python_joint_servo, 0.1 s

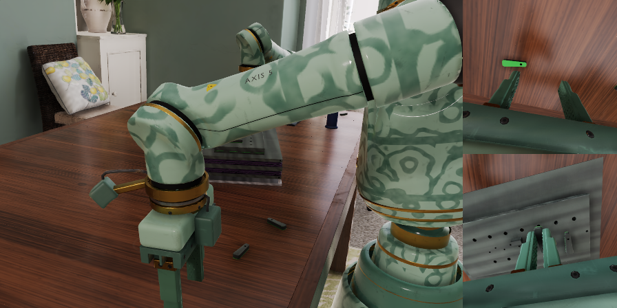R joints 76 16 -69 106 122 -139 -64, 439 -30 119, 0 1 -100, -33 94 1, 10. L joints 79 105 -90 100 120 -83 22, 302 589 68, -3 -8 -100, 10 -99 8, 60. Torso joints 250. Base. Camera 97 986 391, 34 -89 -31, -93 -37 4
right.servo_j([1.329, 0.278, -1.205, 1.854, 2.137, -2.427, -1.115])
right.gripper.move(0.010)
left.servo_j([1.386, 1.824, -1.579, 1.737, 2.100, -1.440, 0.386])
left.gripper.move(0.060)
torso.move(0.250)
base.move(0.000, 0.000, 0.000)

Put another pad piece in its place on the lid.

right.gripper.move(0.000)
left.servo_j([1.369, 1.833, -1.591, 1.687, 2.045, -1.376, 0.403])
